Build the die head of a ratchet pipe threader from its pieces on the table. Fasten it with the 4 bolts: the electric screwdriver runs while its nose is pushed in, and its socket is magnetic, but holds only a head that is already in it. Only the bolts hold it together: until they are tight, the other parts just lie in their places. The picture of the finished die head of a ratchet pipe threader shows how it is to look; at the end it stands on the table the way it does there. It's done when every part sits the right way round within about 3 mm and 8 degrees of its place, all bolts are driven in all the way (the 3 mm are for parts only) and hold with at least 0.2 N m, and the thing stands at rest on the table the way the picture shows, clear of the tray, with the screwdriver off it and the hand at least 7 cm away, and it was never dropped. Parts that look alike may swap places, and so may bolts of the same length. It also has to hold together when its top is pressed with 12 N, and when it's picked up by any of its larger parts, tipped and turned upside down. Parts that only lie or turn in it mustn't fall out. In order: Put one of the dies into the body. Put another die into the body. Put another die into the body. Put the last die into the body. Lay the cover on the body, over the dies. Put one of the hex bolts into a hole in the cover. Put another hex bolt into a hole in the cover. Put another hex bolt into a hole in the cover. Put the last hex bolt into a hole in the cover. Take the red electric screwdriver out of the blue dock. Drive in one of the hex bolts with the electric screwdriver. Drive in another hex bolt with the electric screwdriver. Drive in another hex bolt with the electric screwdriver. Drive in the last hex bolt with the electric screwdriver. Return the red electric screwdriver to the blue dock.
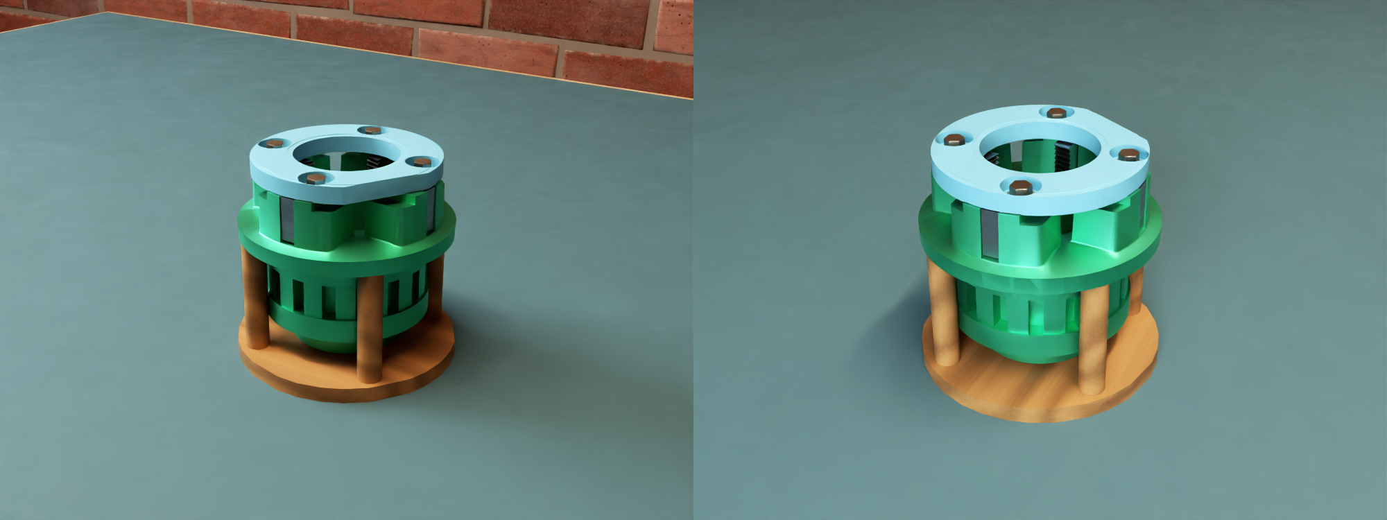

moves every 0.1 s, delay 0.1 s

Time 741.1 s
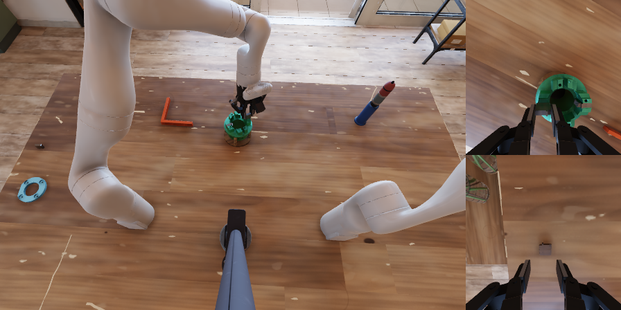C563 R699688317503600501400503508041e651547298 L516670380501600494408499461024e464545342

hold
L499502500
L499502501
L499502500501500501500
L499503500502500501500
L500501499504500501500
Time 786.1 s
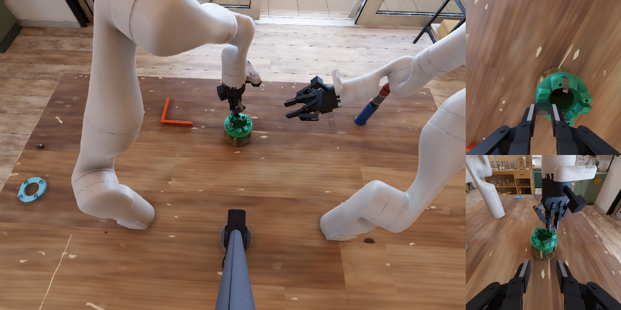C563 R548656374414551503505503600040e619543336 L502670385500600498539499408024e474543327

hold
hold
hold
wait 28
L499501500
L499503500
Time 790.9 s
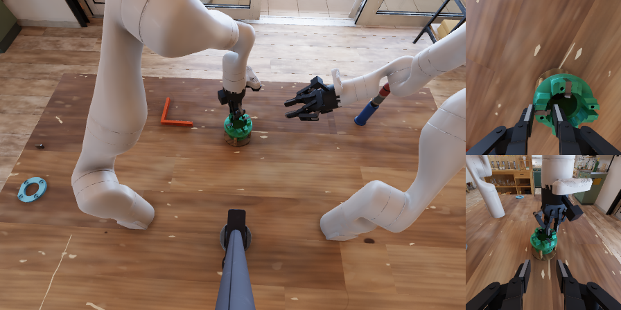C563 R548656374414551503505503600040e619543336 L502675385499600498539498408030e475545329

L502499497
hold
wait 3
L500500501
L500500502
hold
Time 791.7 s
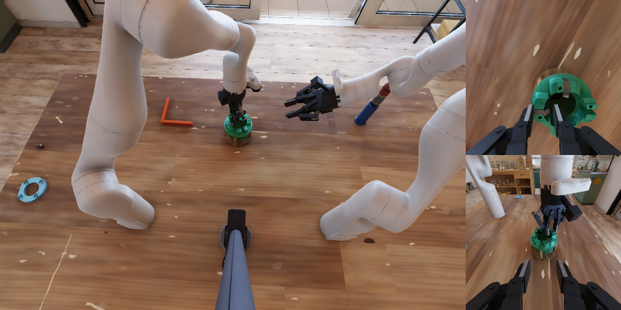C563 R548656374414551503505503600040e619543336 L502675384499600498539498408030e476545329

L499500502
hold
hold
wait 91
L500499500
L500495500
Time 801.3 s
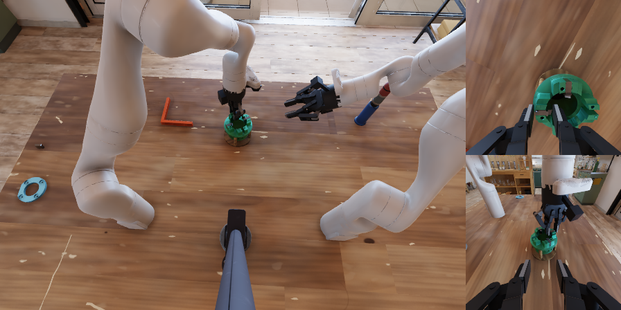C563 R548656374414551503505503600040e619543336 L502675385499600498539498408030e475545329

L499490500500500500510
L494484499500499500500
L487482498500497501500
L474485498500495501500
L461492496499493501500
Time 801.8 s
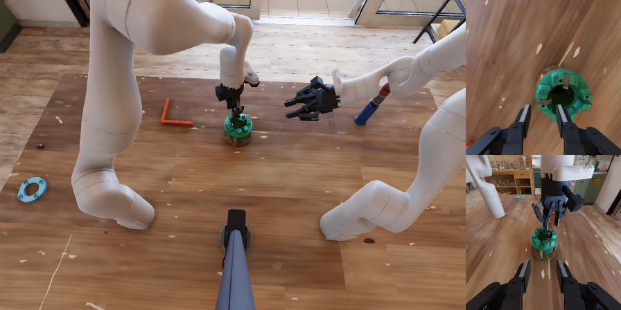C563 R548656374414551503505503600040e619543336 L500669385499600498541499409040e472542327

L450498497500491501500e480488495
L448502496500490501500
L446505496500490501500
L446505496500490501500
L446504495500490502500
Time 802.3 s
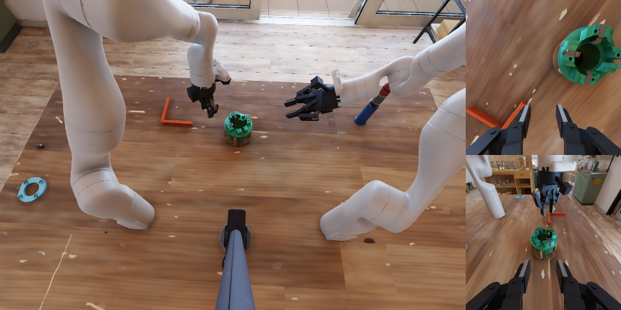C563 R548656374414551503505503600040e619543336 L475668383498600497555499416040e461536325

L447503494500490502500e485494499
L447503494500490502500
L447504495500490502500
L446504496501489502500
L445503496501489501500
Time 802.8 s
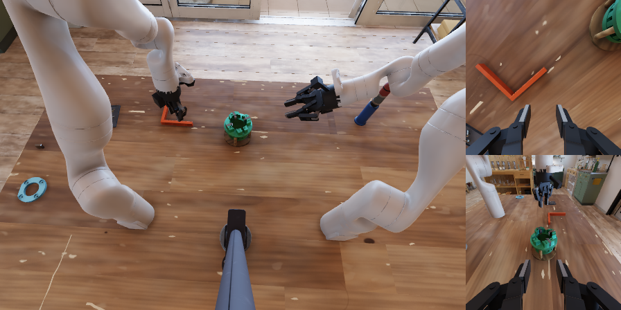C563 R548656374414551503505503600040e619543336 L446670380496600497570501428040e451533326

L446503496500490501500
L445504495500490502500e486500511
L446504495500490502500
L447504497501490502500
L448504497501490502500
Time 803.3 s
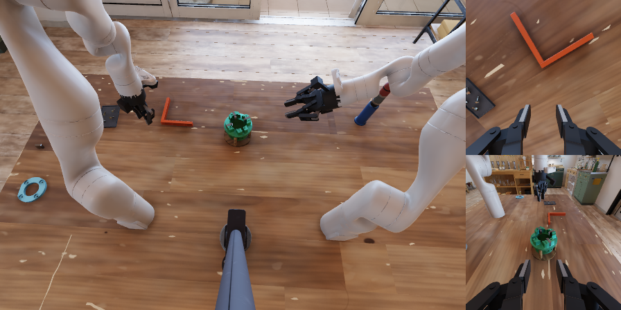C563 R548656374414551503505503600040e619543336 L416672378495600497582503443040e442532331

L447504495500490502500
L446503495501489502500e482505517
L446503495501489502500
L446503495501490501500
L446503497501490501500
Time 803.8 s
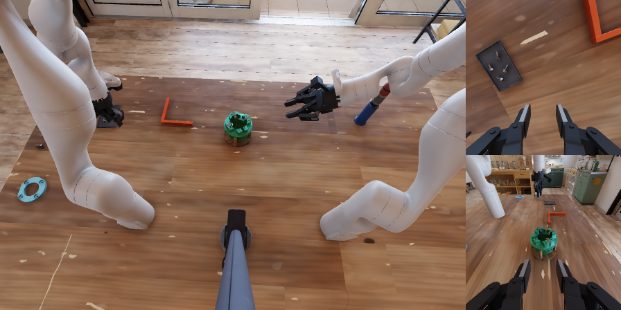C563 R548656374414551503505503600040e619543336 L388674375492600497591506460040e432534340

L447503497501490502500
L448502496501490502500e476510519
L446503495501490502500
L446504496501490502500
L446505496501490501500
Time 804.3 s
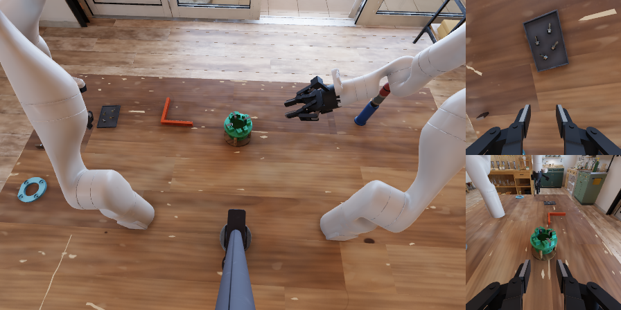C563 R548656374414551503505503600040e619543335 L359676373491599497597508477040e417539350

L446504497501490501500
L445504496501490502500e468517515
L447505496502490502500
L448506495502490502500
L449506497502490502500
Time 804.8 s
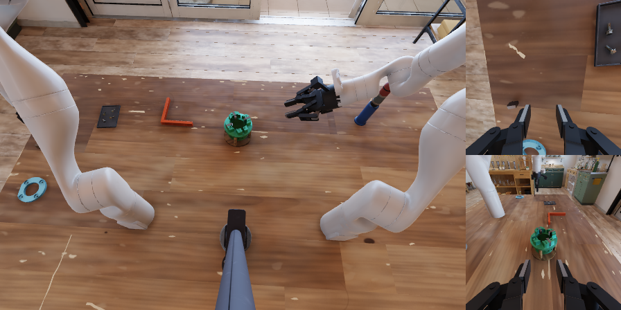C563 R548656374414551503505503600040e619543336 L330678371489599496599511496040e399547358

L457509498501492501500
L466512496501494501500e475519509
L481513498
L491511499
L498506500
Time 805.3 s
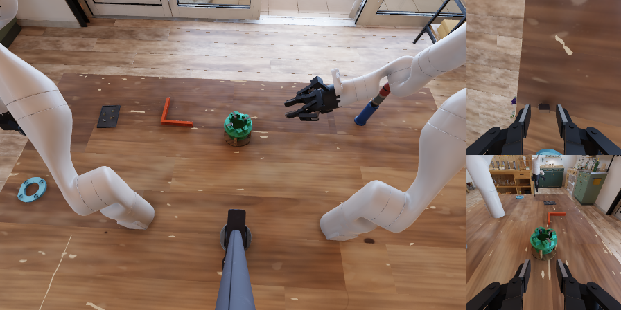C563 R548656374414551503505503600040e619543336 L310684369488599496599512509040e385557363

L500502500
hold
hold
hold
hold
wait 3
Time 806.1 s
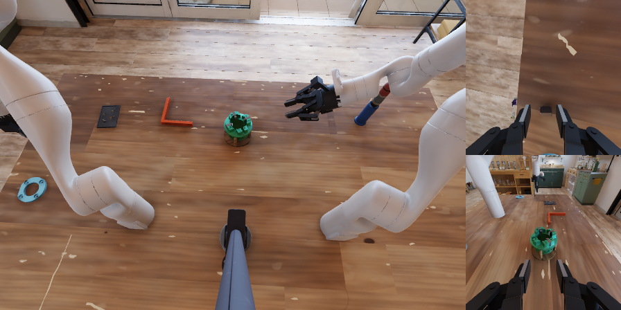C563 R548656374414551503505503600040e619543336 L310685370487599497599513509040e384557363

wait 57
L500501498
L501503494
L502506489
L502510485
L502513485
L500514489
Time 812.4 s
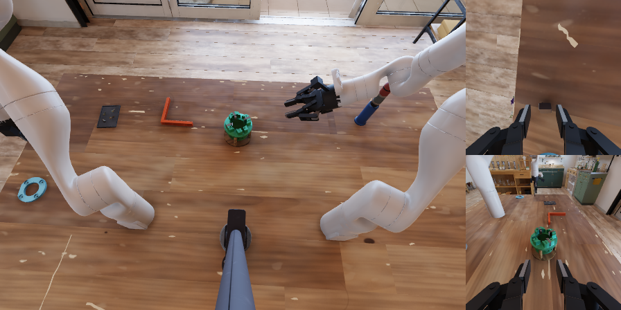C563 R548656374414551503505503600040e619543336 L310688366487599497599513509040e382557362

L499513495
L499510498
L500506500
hold
hold
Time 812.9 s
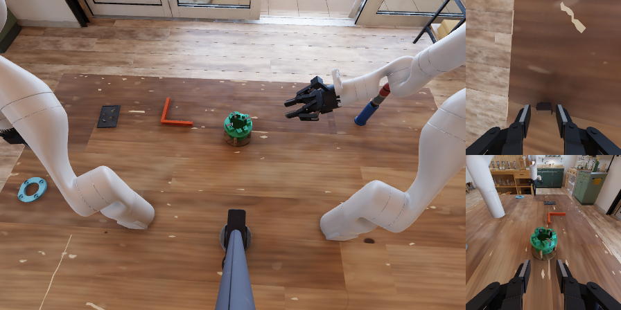C563 R548656374414551503505503600040e619543336 L310694363487599497599513509040e379559362

L500500500500500500475
hold
hold
hold
hold
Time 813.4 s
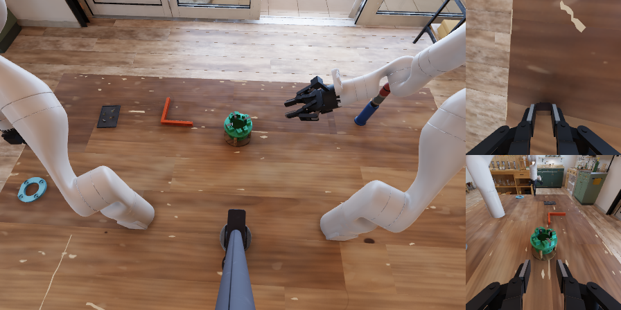C563 R548656374414551503505503600040e619543336 L310694363487599497599513509024e379559362

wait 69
L500499500
L500494501
L500487501
L503479502500500499500
L508474501500500497500
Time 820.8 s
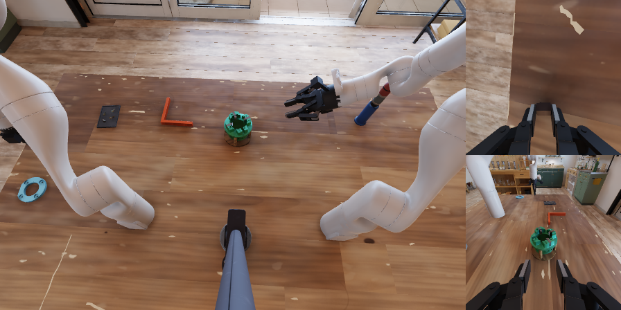C563 R548656374414551503505503600040e619543336 L310691363487599497599513509023e380558361

L520473503499500494500
L532477504499500491500e518488496
L543481507499501488500
L549483507499501486500
L552484508499502485500
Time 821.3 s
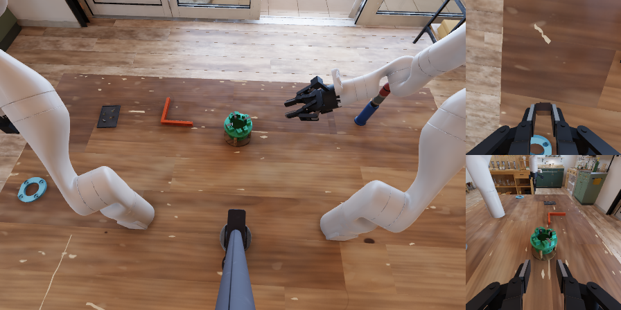C563 R548656374414551503505503600040e619543336 L323679365499600496600501508023e388550357

L552483508499502485500
L552484508499501484500e509495497
L552485508499501484500
L552485508499501484500
L553484509499501484500
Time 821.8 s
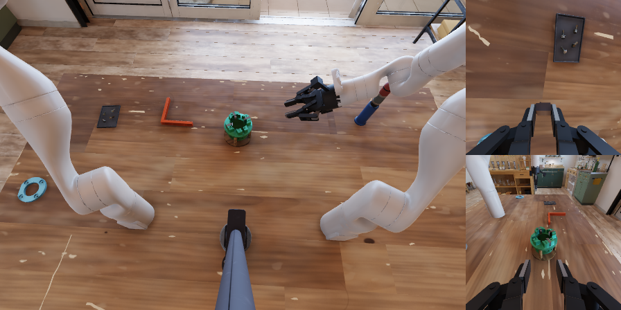C563 R548656374414551503505503600040e619543336 L350670368525597495597475506023e394546354

L552485508500501484500
L551485509500501485500
L552485510500501485500e505499501
R499500500499500500503 L553484510500502484500
R496497502496502502500 L552483510500501484500
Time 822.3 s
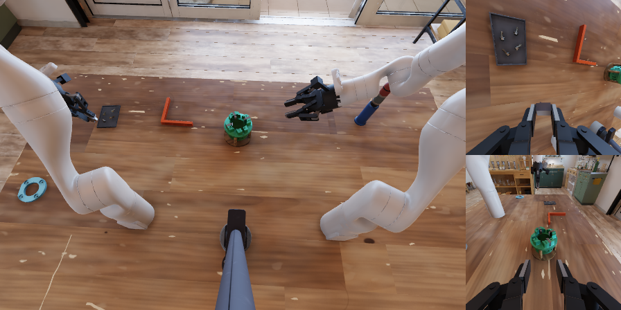C563 R548656374414551503505503600040e619543336 L378662373549587493587451505023e397543352

R491494504492505504496 L551483509500501484500
R485490506486508506500 L552484508501501484500
R479486507480510508500 L552484506501501485500e506500502
R476483509477511510500 L551484507501500485500
R475482509476511510500 L550484508500500485500
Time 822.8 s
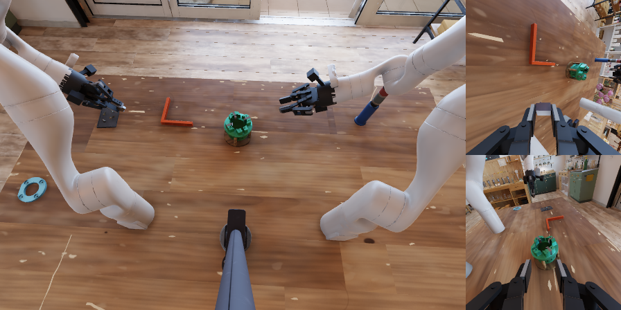C563 R542652376410544503515524596038e618544338 L406654377571570492571429503023e400543352

R475482509476510510500 L548483508500500486500
R475482509476509511500 L548483507500501486500
R476482509475509511500 L546482507501500485500
R476481509475508511500e490505512 L547483507501500485500
R475481509474507511500 L548483507501500485500
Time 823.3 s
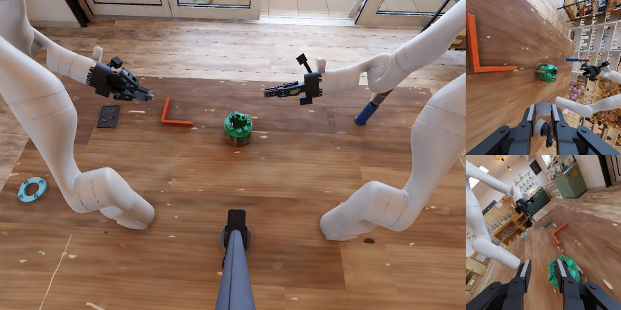C563 R528643380404527504522566572038e614547344 L432645381586550491550414502023e403543353

R474483509473506511500 L550483506501500485500e509505510
R474483509473505511500 L550483507501499485500
R474482509473504511500 L551483509501499485500
R474482509474503511500 L551483509501500485500
R474483508476503510500 L550484510501500485500
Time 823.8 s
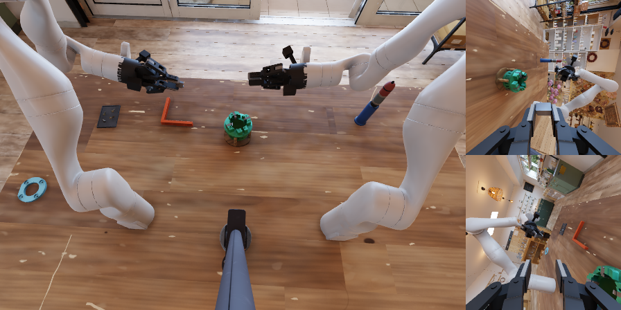C563 R514633385401510505511595528038e609550351 L459636384596526491526403501023e407545358

R475486506481502508500 L548484509501499486500
R476490505487501506500 L546484507500499486500e515510515
R481496503 L537486505500498489500
R487499501498501501500 L525491504500499492500
R493500500 L512495502
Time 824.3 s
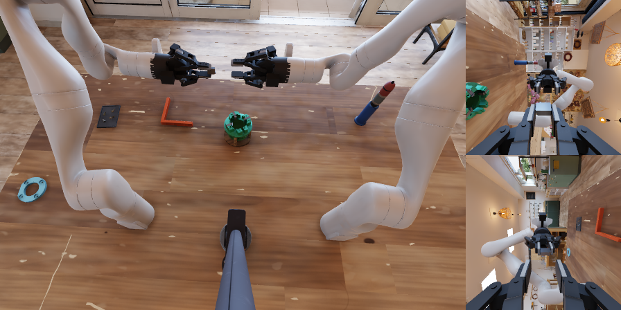C563 R501626388400499506498600498038e604554356 L483627388600502491502400500023e414550365

L504499501
hold
hold
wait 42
R499499500
R497499500
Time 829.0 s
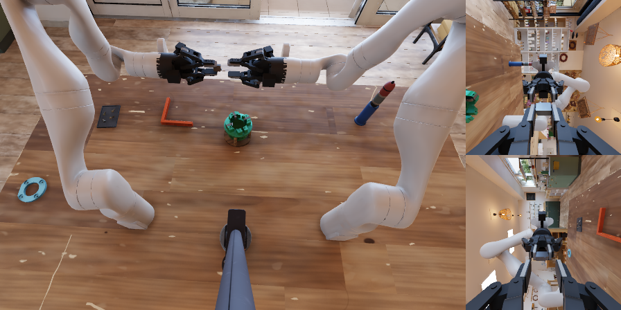C563 R499626388400498506498600498038e603554356 L487626389600499491499400500023e415551366

R493499500
R489499499
R488499499
R489499500
R491500501
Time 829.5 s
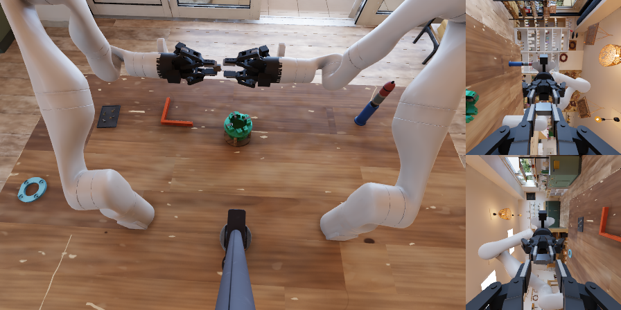C563 R495626388400498506498600498038e601554357 L487626389600499491499400500023e415551366

R493500500
R495500500
hold
hold
R500500500500500500477
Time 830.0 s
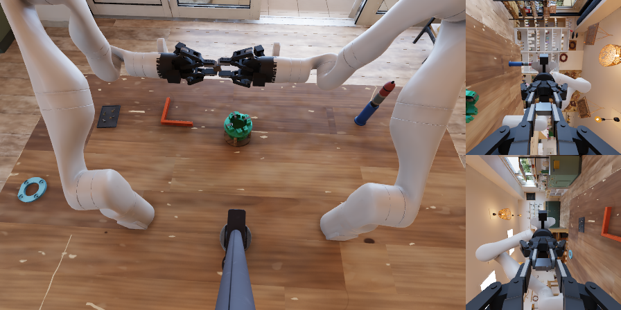C563 R492626388400498506498600498038e599554357 L487626389600499492499400500023e415551366

hold
hold
hold
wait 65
L500500500500500500517
hold
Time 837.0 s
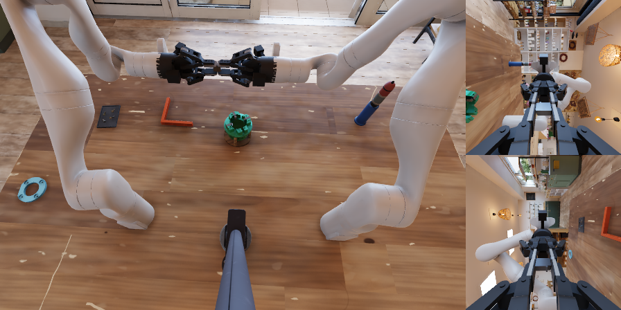C563 R492626388400499506498600498024e599554357 L486626389600499492499400500023e415551366

hold
hold
hold
L497500500
L491501501
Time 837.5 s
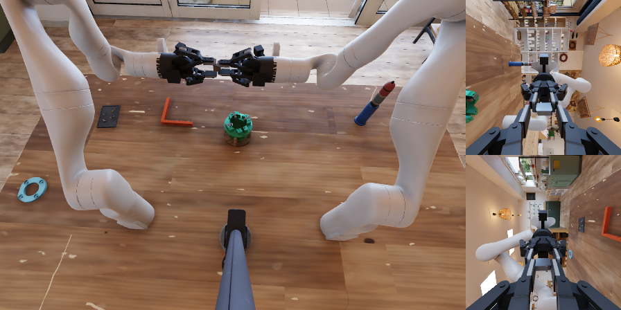C563 R492626388400498506498600498024e599554357 L486626389600499491499400500041e415551366

L482502502
L474502501500500501500
R501502499503499498500 L467505498500500503500
R502504498506499495500 L462507491500500506500
R503508495512499490500 L458511486500500509500
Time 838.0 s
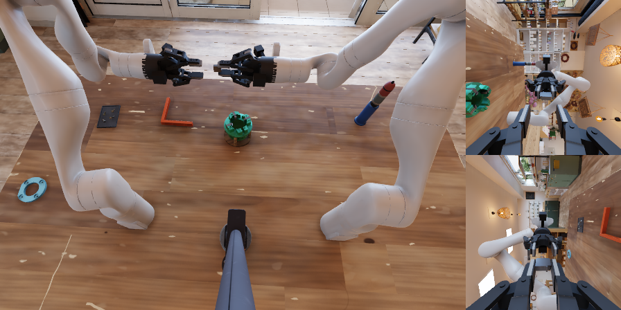C563 R492626388400500506500600501024e599554357 L474627388600502492502400500041e409552366

R504512492518498485500 L455513483500500511500
R505515491522496481500 L454516481500500513500
R506516491523494479500 L453516479500501514500e492489483
R506517491524493478500 L453516479500501514500
R507517491524491478500 L453516479500501514500
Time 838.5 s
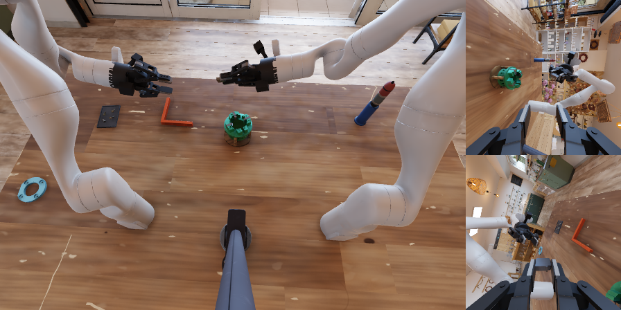C563 R495634384404528504528589536024e594543345 L449635379597523493523403500041e402547358

R507517490523489478500 L452516478499501514500
R507517491521487478500 L451516478499500514500
R507517491520486478500 L451516478500500514500
R508518491520484478500 L452517478500501514500
R508518491519482478500e478491477 L452517480500501514500
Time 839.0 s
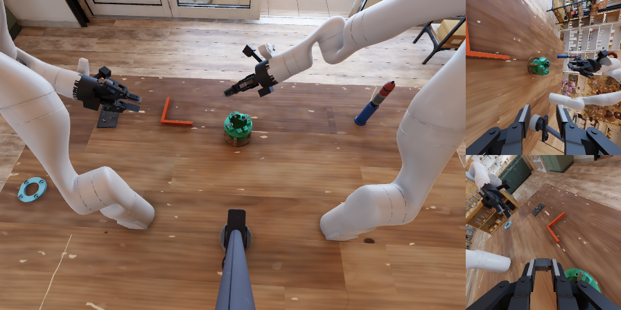C563 R500643379422562502543551574024e586534330 L423643367589545494546411500041e396542350

R508517491517481478500e470492477 L452517480499500514500
R508516490515480478500e465494477 L452518479499500514500
R508516490514479479500e464497479 L452518478500500514500
R508516491513478479500e464500482 L452518478500500514500
R508516491511478479500e464502485 L452518479500500514500
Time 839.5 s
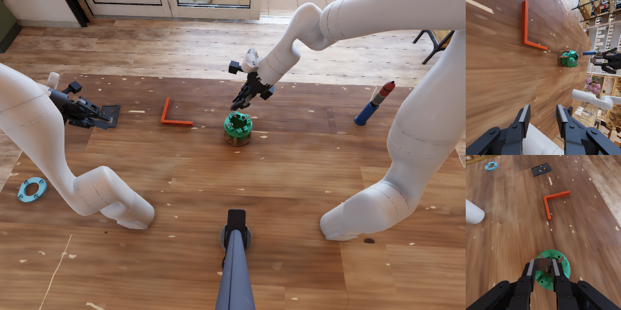C563 R504652375450587500522512597024e571530319 L397652356575565494566424501041e391541345

R507517490509477479500 L452518480499500514500
R507518489506476479500 L452516480499500514500e493502498
R507518489505475479500 L451515479500500514500
R507518490503476480500 L452515478500500514500
R506519492502480483500 L453516479500499514500
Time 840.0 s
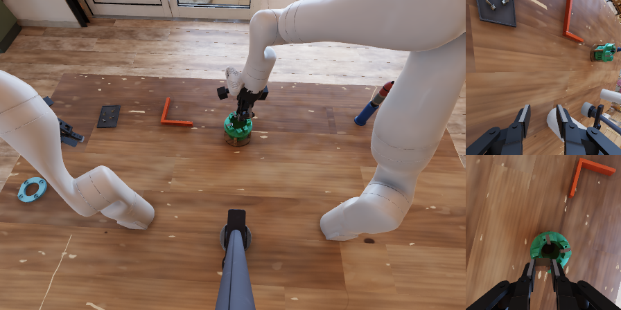C563 R508660371485599499479498598024e555533315 L371661345558582495582442501041e386541342

R505521494501486488500 L453516480500499514500
R503520496500492493500 L452516480500499514500e491503499
R501515498 L453516479500500514500
R500509500 L452516478500499514500
L451516479500499514500
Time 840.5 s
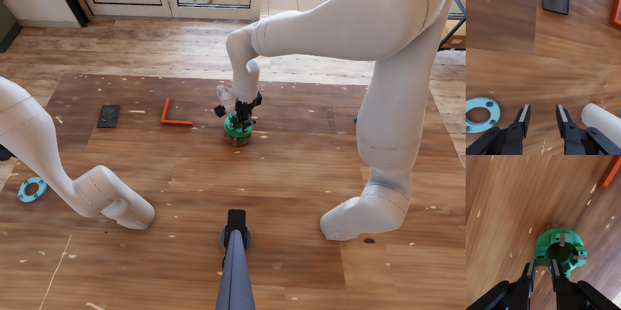C563 R510669369501600499462501592024e545537317 L346669334537593496593464502041e380543340

R501501499 L451516479500499514500
L451515479501499514500
L452514478501499514500e486505494
L454514478500499514500
L462516482500499512500
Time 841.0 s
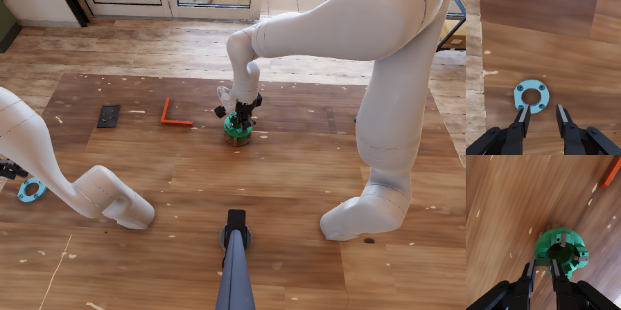C563 R510669369501600499462502592024e545538318 L320677323514599498599487504041e371546337

L471519487501500509500
L483520493501500506500
L492516497
L498510501
hold
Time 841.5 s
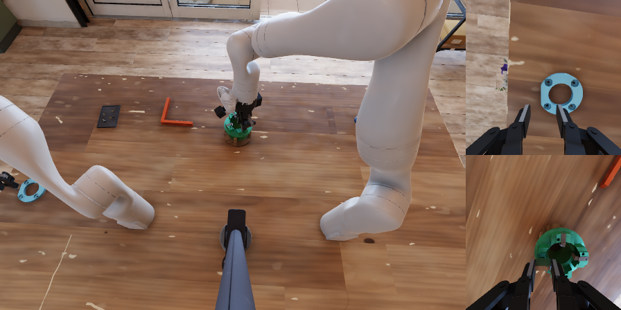C563 R510669369501600499462502592024e545538318 L309686317502600498600498505041e363550335

L500500501
hold
hold
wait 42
R500501500499499501500
R501502500498499503500
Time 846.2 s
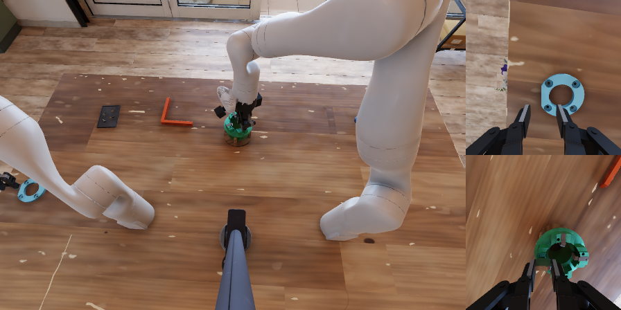C563 R510669369501600499462502592024e545538318 L309686317502600499600498505041e363550335

R501503500498500505500
R501503499
R500502500
R501501500
hold
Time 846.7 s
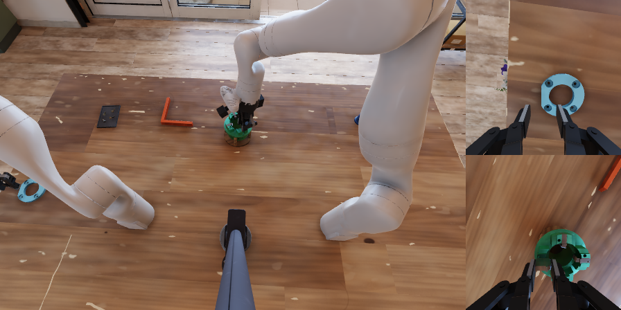C563 R510671369496600496461502592024e547537320 L309686317502600499600498505041e363550335

R502502500
hold
R502502500
R501501501
R501500502501500498500
R500500501501500497500
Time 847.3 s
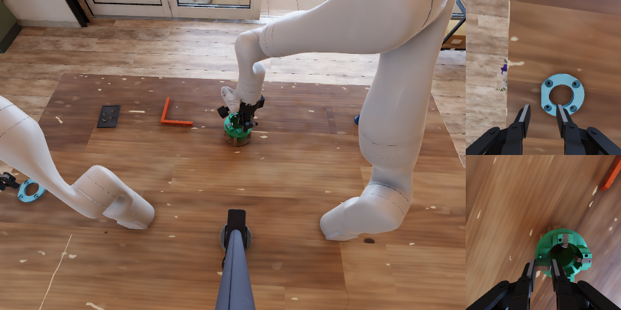C563 R511671369496600496461502592024e547537320 L309686317502600499600498505041e363550335

R500501501502500496500
R500501501502500496500
hold
hold
hold
